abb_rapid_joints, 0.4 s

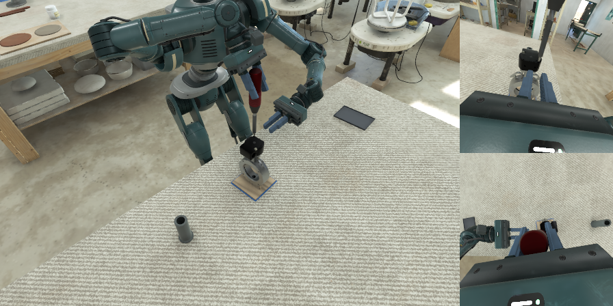R joints 129 43 -104 106 -83 77 -127, 499 -154 386, 49 9 -87, 18 -98 0, 35. L joints 58 25 -67 87 -56 40 -65, 487 -90 208, 0 -98 -21, -100 0 0, 16. Torso joints 361. Base. Camera 976 -605 836, -56 40 -73, 62 78 -5
T_ROB_R: MoveAbsJ [129.4,42.7,-103.5,106.1,-82.5,76.9,-127.2], vmax, fine, tool0;
T_ROB_R: g_MoveTo 34.9;
T_ROB_L: MoveAbsJ [57.9,25.5,-66.7,87.3,-56.3,39.6,-64.7], vmax, fine, tool0;
T_ROB_L: g_MoveTo 15.9;
Set_torso [361.5];
Set_base [0.0,0.0,0.0];

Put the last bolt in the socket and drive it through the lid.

T_ROB_R: MoveAbsJ [128.9,43.0,-103.8,106.7,-83.2,76.4,-126.8], vmax, fine, tool0;
T_ROB_R: g_MoveTo 0.4;
Set_base [0.1,0.0,0.0];
